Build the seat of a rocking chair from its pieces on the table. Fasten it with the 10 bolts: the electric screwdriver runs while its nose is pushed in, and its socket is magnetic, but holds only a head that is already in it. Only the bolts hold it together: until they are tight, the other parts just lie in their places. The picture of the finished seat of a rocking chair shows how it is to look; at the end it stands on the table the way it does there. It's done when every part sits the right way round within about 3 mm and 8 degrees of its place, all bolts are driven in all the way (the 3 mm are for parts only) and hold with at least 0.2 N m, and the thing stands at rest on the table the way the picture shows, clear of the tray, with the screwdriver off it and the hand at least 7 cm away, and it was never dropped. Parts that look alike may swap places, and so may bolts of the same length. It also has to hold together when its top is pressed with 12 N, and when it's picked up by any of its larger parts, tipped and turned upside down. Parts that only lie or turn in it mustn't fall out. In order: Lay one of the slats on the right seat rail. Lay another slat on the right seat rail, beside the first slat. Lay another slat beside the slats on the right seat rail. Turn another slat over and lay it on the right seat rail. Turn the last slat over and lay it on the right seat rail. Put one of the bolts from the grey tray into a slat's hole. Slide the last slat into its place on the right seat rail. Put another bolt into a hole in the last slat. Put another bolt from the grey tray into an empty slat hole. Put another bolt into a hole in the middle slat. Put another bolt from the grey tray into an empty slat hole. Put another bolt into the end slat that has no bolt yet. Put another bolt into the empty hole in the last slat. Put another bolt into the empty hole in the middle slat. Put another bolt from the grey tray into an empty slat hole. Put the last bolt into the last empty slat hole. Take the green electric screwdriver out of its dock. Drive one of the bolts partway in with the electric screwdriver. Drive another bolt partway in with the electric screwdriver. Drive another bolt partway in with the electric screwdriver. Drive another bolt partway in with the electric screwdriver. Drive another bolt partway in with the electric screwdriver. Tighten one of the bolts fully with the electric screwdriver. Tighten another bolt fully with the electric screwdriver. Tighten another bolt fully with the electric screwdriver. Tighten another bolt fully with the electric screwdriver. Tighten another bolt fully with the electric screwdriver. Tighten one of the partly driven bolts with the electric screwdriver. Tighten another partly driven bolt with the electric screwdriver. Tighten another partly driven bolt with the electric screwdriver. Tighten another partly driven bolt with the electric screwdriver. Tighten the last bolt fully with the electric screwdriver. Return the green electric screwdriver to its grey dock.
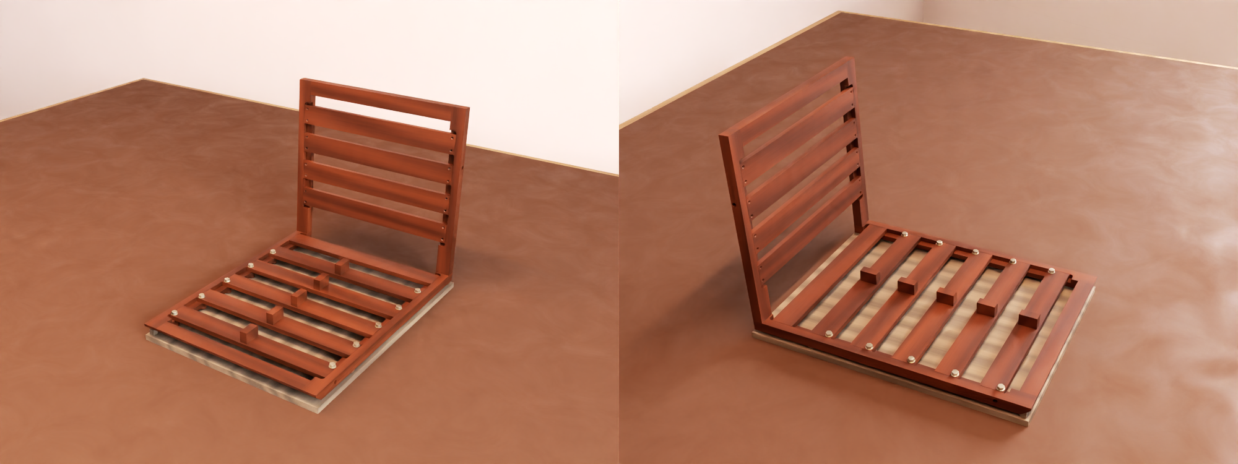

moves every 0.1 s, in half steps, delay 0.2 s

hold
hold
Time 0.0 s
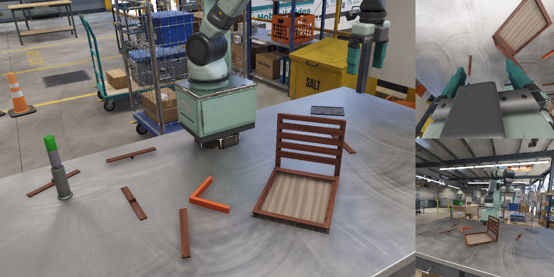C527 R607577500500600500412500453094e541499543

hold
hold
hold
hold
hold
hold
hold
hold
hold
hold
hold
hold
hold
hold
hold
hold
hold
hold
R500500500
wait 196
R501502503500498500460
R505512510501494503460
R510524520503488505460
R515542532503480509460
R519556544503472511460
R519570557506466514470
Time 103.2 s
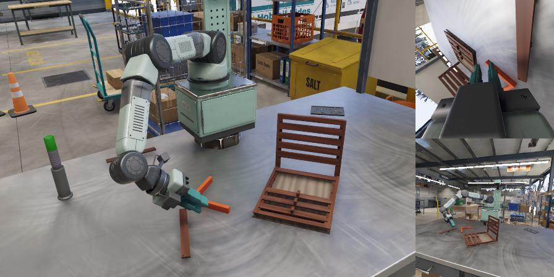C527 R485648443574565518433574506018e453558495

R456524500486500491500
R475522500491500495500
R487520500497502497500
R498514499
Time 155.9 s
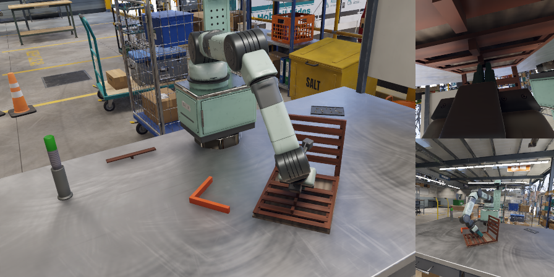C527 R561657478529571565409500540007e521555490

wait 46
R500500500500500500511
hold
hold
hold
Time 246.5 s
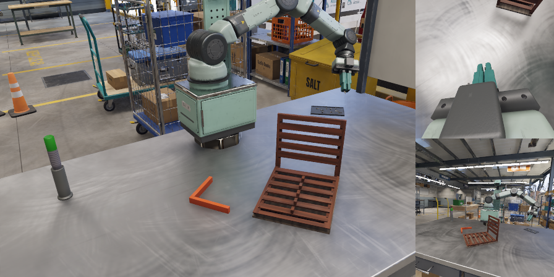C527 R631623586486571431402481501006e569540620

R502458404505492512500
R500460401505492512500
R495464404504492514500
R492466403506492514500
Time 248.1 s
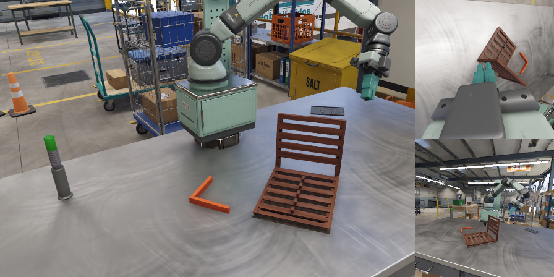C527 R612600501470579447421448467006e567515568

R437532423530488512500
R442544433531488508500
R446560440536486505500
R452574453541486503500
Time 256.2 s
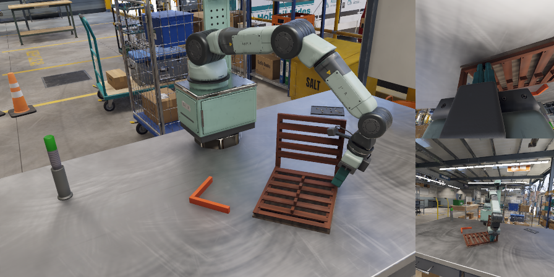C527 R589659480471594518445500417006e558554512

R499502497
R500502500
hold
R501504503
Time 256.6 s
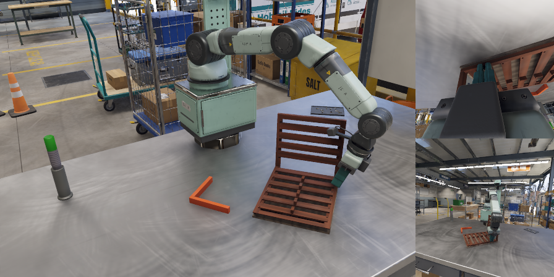C527 R589659479471594519445500417006e557555512

hold
hold
R500500500
hold
R500500500
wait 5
R500498500
R498496499
hold
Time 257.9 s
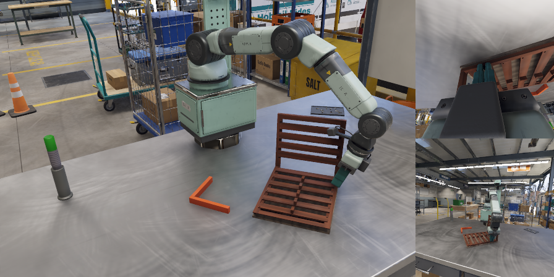C527 R589659479471594519445500417006e558555512

hold
R500502500
R500504500
hold
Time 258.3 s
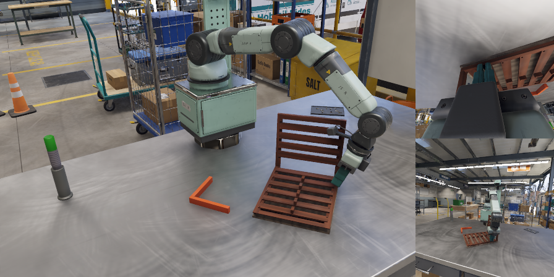C527 R589659479471594519445500417006e557554512

R500502500
R500502500
hold
R502502501
hold
R499502502
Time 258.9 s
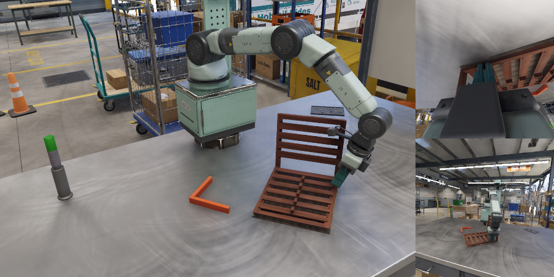C527 R589659479471594519445500417006e557555512

R497502501
hold
R498502499
hold
hold
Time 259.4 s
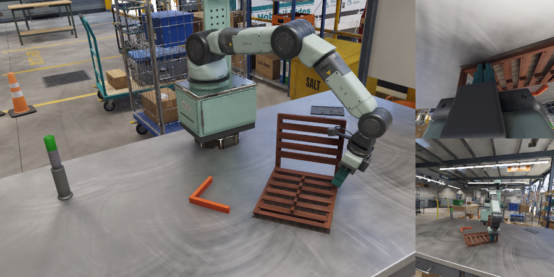C527 R589659479471594519445500417006e557555512

R499502497
R499504497
R498504499
R500500500
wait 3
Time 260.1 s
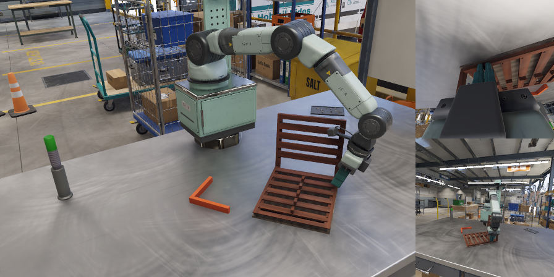C527 R589659479471594519445500417006e557555512

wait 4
R499500502
R501498504
R501496504
hold
R500500500
R500502500
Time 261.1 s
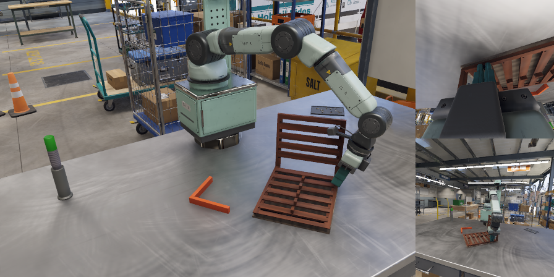C527 R589659480471594519445500417006e558554512

R500502500
R500502500
R500502500
hold
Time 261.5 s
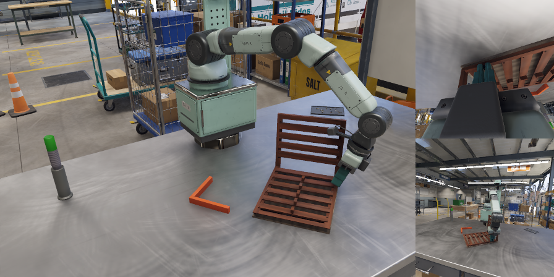C527 R589659480471594519445500417006e558554512

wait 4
R498500499
hold
hold
R498502499
hold
hold
hold
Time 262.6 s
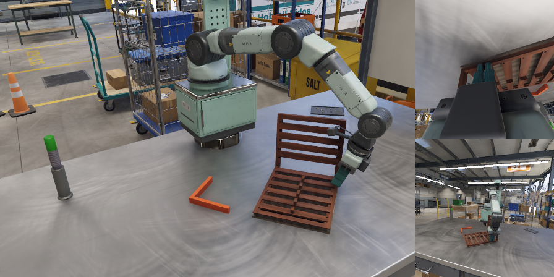C527 R589659479471594519445500417006e558554512

R500502500
hold
R500504500
hold
R498504499
R500502500
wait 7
R500500500
R501496498501500498500
hold
hold
R502502501
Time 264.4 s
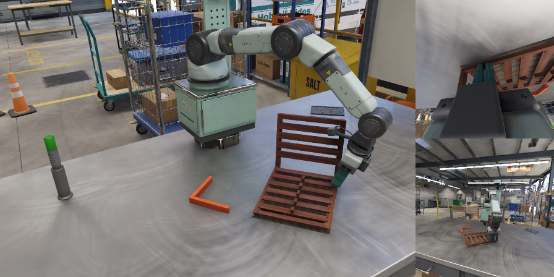C527 R589659479471594519445500417006e557554512

R502504501
hold
R500502500
R502504501
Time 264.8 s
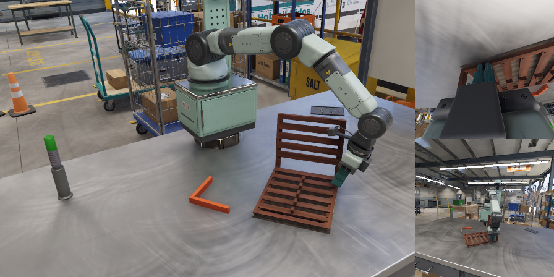C527 R589659479472594519445500417006e557555512

hold
R500502500
hold
hold
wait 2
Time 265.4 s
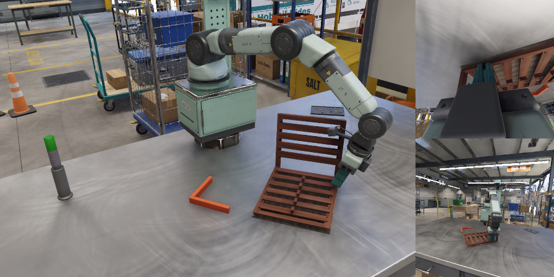C527 R589659479472594519445500417006e557555512

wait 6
R503500499
R506492496
R510488495
R511488493
R508494494
hold
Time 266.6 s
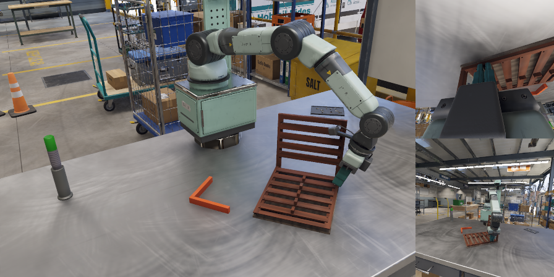C527 R590658479472594519445500417006e557555512

hold
hold
R500498500
hold
hold
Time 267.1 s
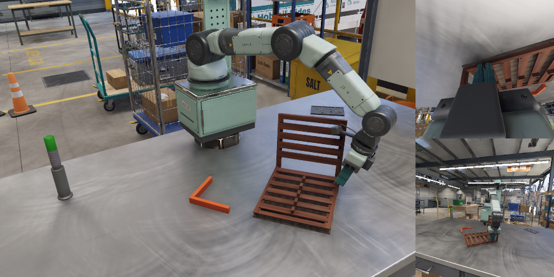C527 R591657478472594519445500417006e558556512

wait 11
R500502500
R497506501
R494506504
R492504506
R494502504
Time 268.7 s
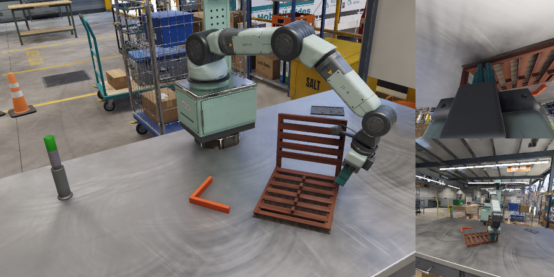C527 R591658478472594519445500417006e558556512

R497504503
R497504503
hold
R499504502
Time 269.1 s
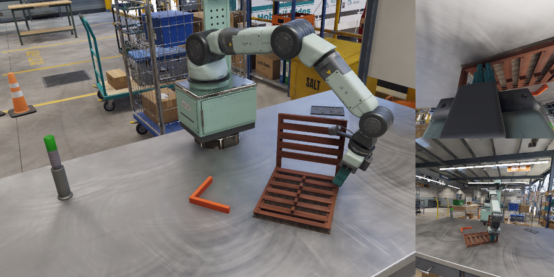C527 R590658479472594519445500417006e557555512

hold
R499506502
hold
R500504500
R500502500
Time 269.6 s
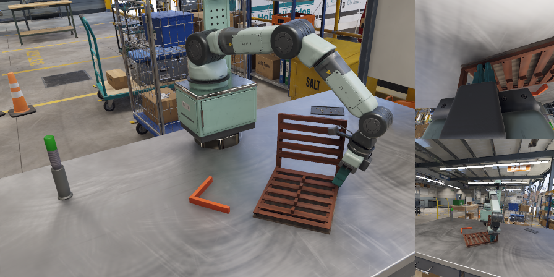C527 R589659479472594519445500417006e557555512

hold
R499502502
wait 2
R498502499
hold
R496504499
R497504497
R500500500
R500502500
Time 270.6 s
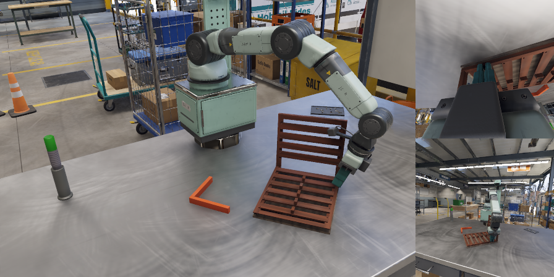C527 R589659479472594519445500417006e557555512

hold
hold
hold
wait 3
R499502497
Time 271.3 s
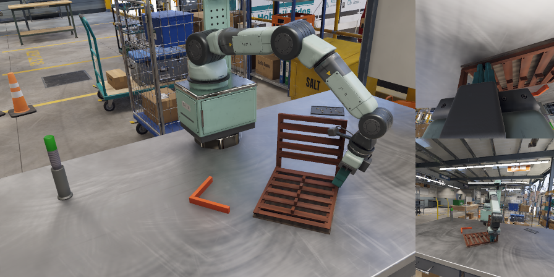C527 R589659479472594519445500417006e557555512

R497500495
R498498493
R500500500
R501502503
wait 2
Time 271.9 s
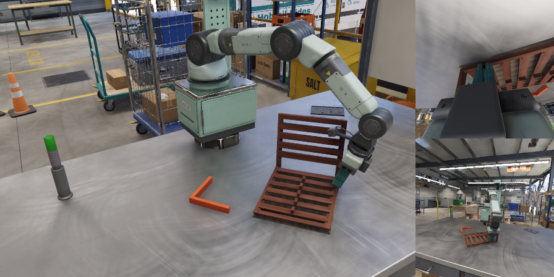C527 R589659479472594519445500417006e557555512

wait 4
R500500500
R503496503
hold
R503498503
hold
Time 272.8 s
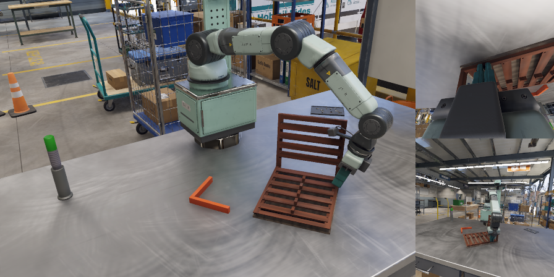C527 R589659479472594519445500417006e557555512

R500500500
R500502500
hold
R500502500
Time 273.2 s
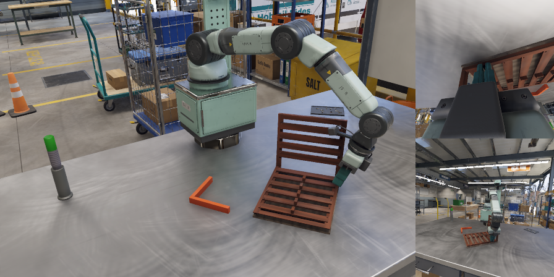C527 R590659479472594519445500417006e558555512

R503502499
hold
R502500501
hold
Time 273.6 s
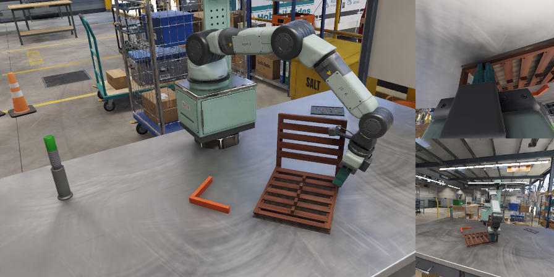C527 R590659479472594519445500417006e558555512

hold
R500500500
R499500497
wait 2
R501500498
hold
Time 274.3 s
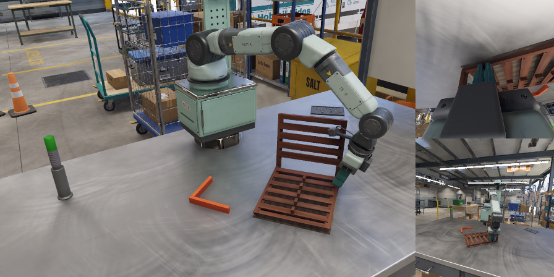C527 R590659479472594519445500417006e558555512

R503502499
hold
hold
R502502501
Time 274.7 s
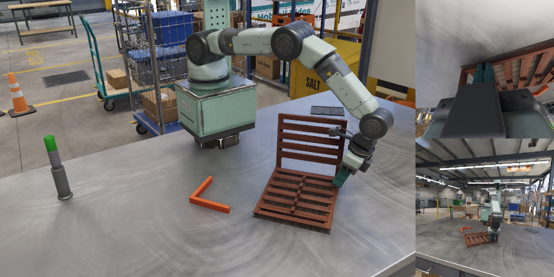C527 R590659479471594519445500417006e558556512

hold
R501504498
hold
R500500500
R500502500
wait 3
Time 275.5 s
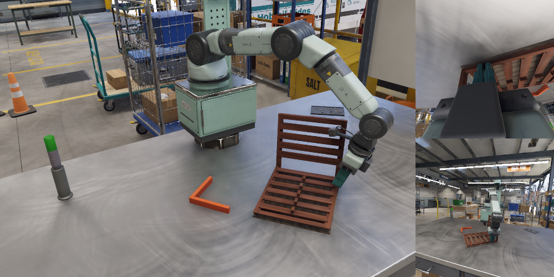C527 R590659479471594519445500417006e558556512

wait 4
R501500503
hold
R502500501
hold
R502500501
R499500502
hold
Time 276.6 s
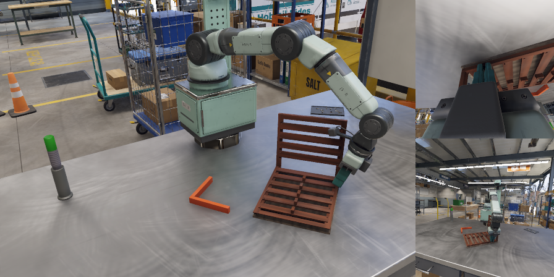C527 R590659479471594519445500417006e558556512

R498500499
R499500497
R499500497
hold
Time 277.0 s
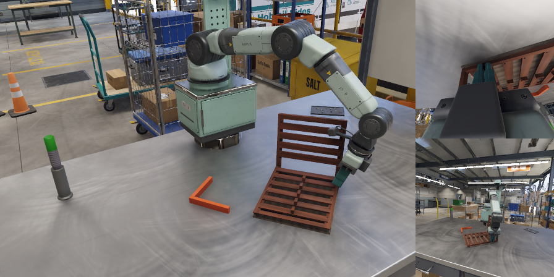C527 R590659480472594519445500417006e558555512

R501500498
R503500499
R502502501
R501504503
hold
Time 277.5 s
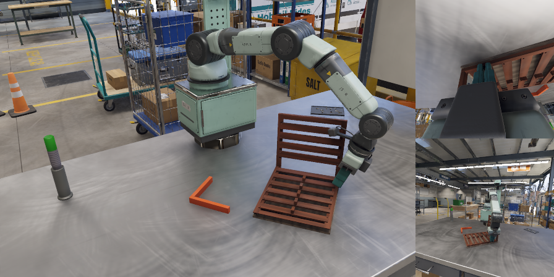C527 R590659479472594519445500417006e558555512

R500500500
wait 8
R496498499
R492496498
hold
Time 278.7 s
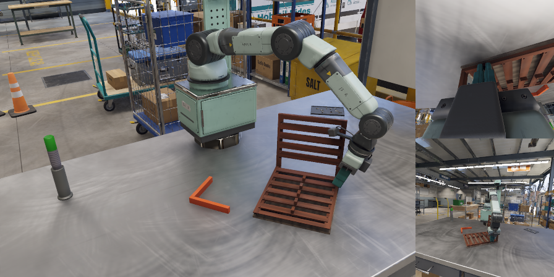C527 R590659479472594519445500417006e558555512

hold
R497502501
R498504499
hold
R497502501
